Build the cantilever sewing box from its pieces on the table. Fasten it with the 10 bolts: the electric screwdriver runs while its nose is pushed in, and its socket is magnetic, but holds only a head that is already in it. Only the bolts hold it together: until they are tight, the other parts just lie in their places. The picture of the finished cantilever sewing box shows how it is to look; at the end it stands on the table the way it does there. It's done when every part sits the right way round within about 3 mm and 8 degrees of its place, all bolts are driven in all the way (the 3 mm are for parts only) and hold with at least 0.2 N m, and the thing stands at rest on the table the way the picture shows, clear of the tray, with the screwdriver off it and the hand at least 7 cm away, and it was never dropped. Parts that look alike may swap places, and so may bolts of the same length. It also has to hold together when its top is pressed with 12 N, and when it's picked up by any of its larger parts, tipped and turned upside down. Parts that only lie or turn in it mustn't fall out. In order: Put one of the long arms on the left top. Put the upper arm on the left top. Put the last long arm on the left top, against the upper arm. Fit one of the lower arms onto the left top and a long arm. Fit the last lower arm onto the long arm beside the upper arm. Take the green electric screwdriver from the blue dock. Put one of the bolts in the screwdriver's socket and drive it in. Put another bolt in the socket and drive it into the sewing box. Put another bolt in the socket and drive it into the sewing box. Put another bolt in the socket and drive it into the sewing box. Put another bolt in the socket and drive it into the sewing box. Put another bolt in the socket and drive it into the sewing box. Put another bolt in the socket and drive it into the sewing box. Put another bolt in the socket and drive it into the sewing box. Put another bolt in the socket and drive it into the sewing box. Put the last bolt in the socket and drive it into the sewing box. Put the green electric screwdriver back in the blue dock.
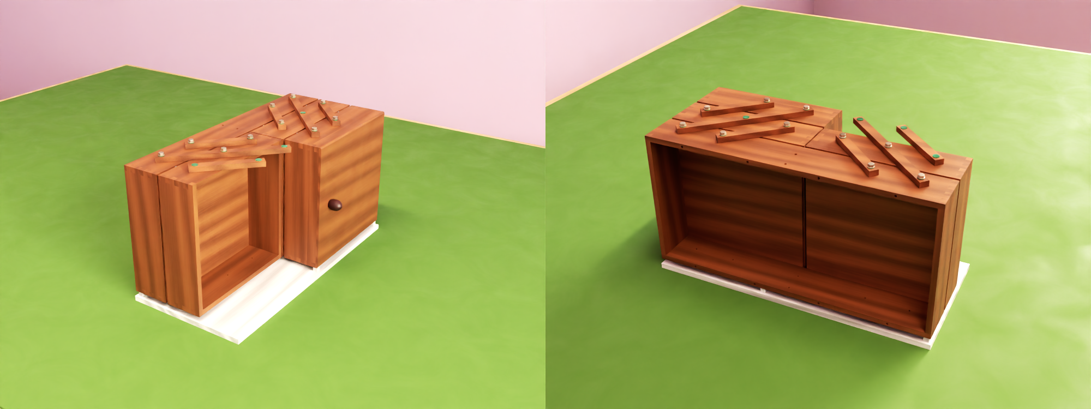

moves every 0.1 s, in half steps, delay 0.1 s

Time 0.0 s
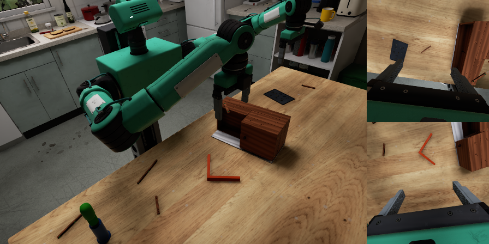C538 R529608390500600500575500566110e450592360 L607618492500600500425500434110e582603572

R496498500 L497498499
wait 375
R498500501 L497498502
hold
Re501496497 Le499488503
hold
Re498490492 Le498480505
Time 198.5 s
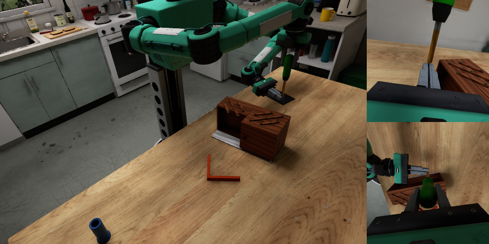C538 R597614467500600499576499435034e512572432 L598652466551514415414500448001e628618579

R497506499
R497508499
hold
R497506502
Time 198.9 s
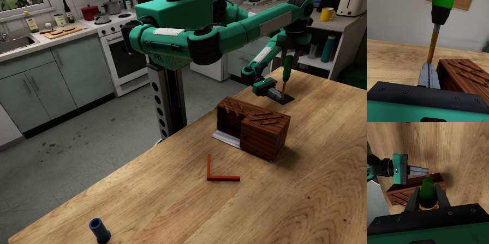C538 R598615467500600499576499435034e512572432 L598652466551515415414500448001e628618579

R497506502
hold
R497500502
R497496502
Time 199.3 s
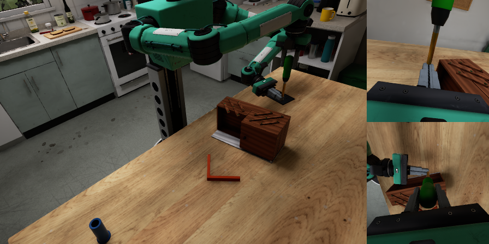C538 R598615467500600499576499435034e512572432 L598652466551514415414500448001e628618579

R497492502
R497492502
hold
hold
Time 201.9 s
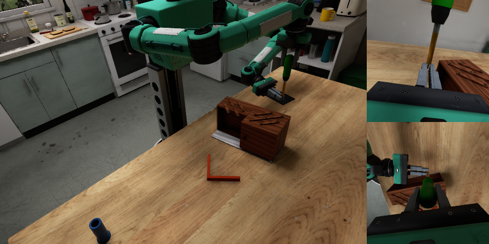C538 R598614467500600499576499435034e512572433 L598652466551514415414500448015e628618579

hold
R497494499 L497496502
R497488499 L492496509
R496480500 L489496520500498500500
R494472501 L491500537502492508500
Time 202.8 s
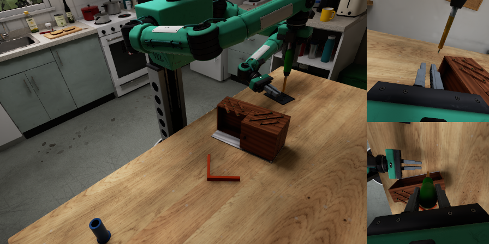C538 R597607466500600499576499435034e511568433 L597653476557521421420492441010e627619585

R476504438 L521522550504476528500e500498528
R470514427 L520522551504476528500
R470518423 L517520550504476528500
R474520430 L516520548506476527500
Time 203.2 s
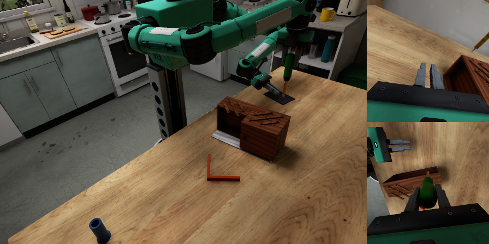C538 R593609454500600499576500435034e505570427 L602659487564535432435479427010e627620592

R479520443 L517518546505474525500
R486520467 L517518546503474526500e500492521
R494516485 L516518544504476528500
R496508498 L517520546504476528500
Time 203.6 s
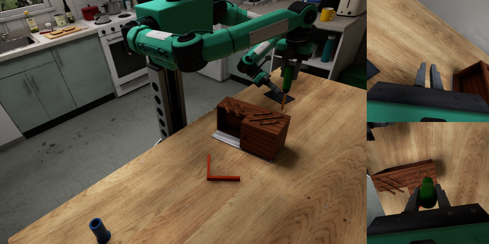C538 R589614442500600500576500435034e499573421 L606663497567550446455470416010e627619598

R496500500 L515520547504476528500
R496496500 L513518548505476525500
L513518548505476525500
L513520548504476528500
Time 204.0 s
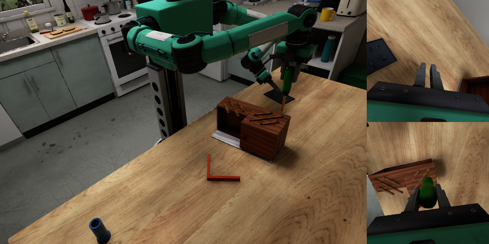C538 R589615441500600499576499435034e499573421 L610668507564565459477466409010e626617605

L515520551504476528500e500474537
L512520550504476528500
L511518549506476527500
L512518546506476527500
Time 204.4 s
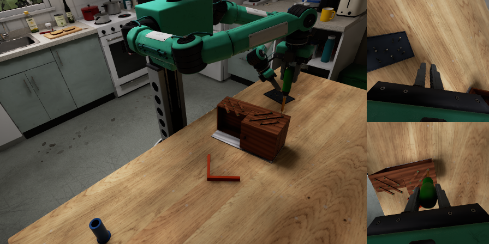C538 R589615441500600499576500435034e499574421 L614673518555579472501466406010e626612613

L514518545503476526500
L513518548503476526500
L513520548504476528500
L512520546504476528500
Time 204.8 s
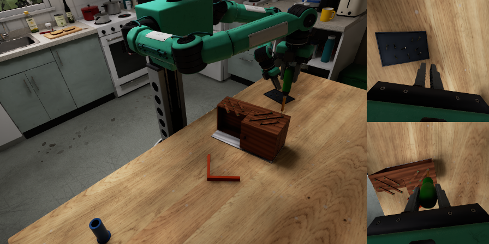C538 R589615441500600499576500435034e499574421 L617677528542589484524472407010e624607622

L512518546504476528500
L510518547506476527500
L512516546506476527500
L511514544503476526500
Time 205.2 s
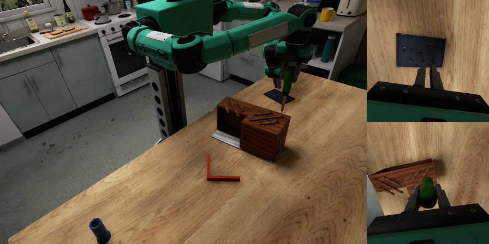C538 R589615441500600499576500435034e499574421 L620682538525597493545482413010e622602629

L509516545503476526500
L508524542503478526500
L509532536503482521500
L504530523502488512500
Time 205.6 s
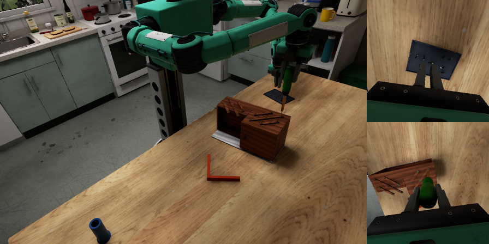C538 R589615441500600499576500435034e499574421 L623686547506600499562495422010e620598635

L499522510
L497510502
L497502499500500500500
hold
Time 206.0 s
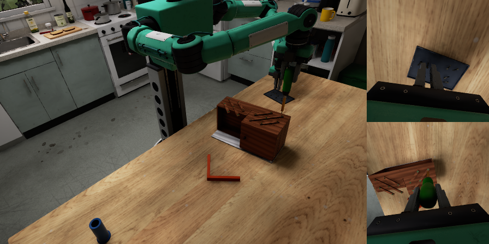C538 R589615441500600499576500435034e499574421 L624692550501600500566500425010e620598635

hold
hold
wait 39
L498498501500500500503
R499504503 L498506501500502500500e504498491
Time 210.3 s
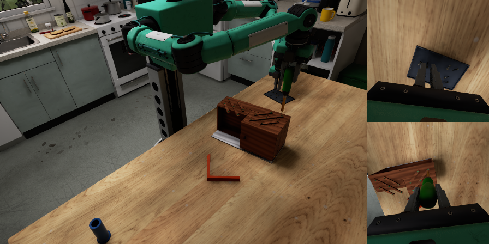C538 R589615441500600499576500435034e499574421 L624692550500600500566500425013e620598635

R503512505 L498514501500506500495
R503516505 L499522498500506500500
R499516503 L498528497500506500500
R497510502 L498524497
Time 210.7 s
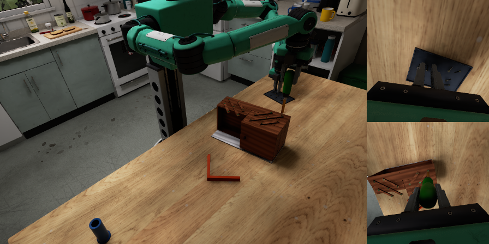C538 R590618442500600499576500435034e499574422 L624696550500600500564500423013e620599634

R496506500 L498516501499502498486
R497508499 L497506502
R498510497 L497504502
hold
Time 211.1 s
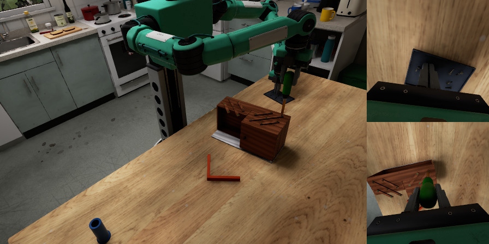C538 R590619442500600499576499435034e499575422 L624698550501600499562499422001e621600632

R497510499
hold
R497502499
hold
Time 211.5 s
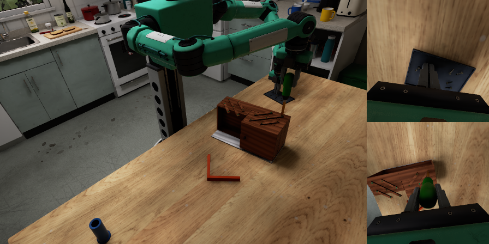C538 R590621442500600499576499435034e499576421 L624698550501600499562499422001e620600633

R497502499
R497502499500500500500
hold
hold
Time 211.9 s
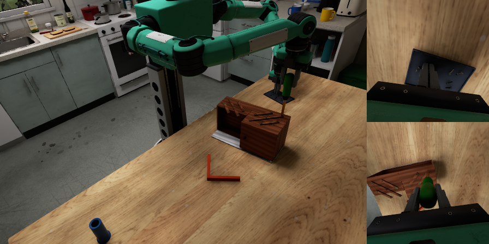C538 R590621441500600500576500435034e500576421 L624698550501600499562499422001e620600633

hold
L498504501503500501514
L498504501503500501506
L497504499500500500500
R496500500
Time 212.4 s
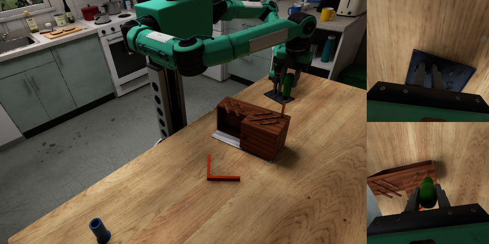C538 R590621442500600500576500435034e500576421 L624699550500600500562500422005e621601632

R496498500
R497500499
R497502499 L497502499500500500495
R497504499
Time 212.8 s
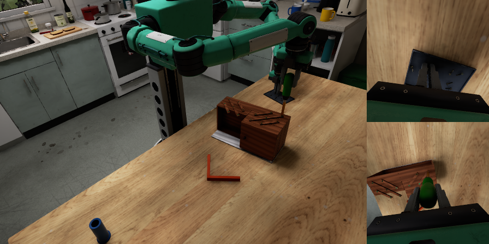C538 R590621441500600500576500435034e499576421 L624699550500600500562500422002e621601632

R497506499
R499506498
R499506498
R497506499
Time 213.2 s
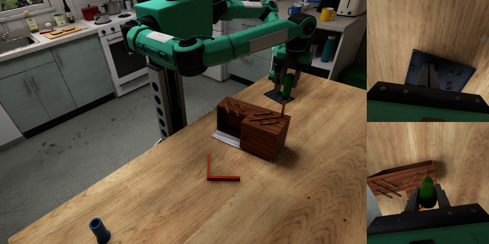C538 R590621441500600500576500435034e500576421 L624699550500600500562500422001e621601632

hold
hold
hold
R497502499
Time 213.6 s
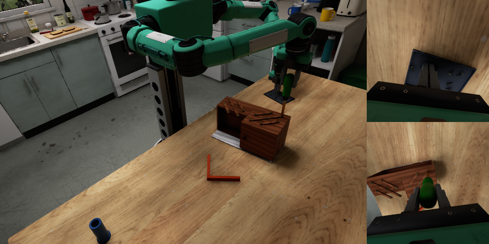C538 R590621441500600500576500435034e499577421 L624699550500600500562500422001e621601632

R496500500
R496498500
R496496500
R497496499
